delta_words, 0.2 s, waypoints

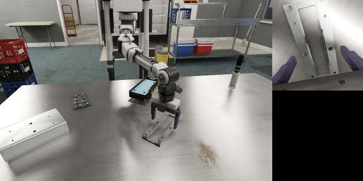R 124 477 594, 0 100 0, 80 0 -60, 102. Base. Camera 520, 0 47 88, 100 1 0

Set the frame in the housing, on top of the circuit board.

R down 8 B500500500
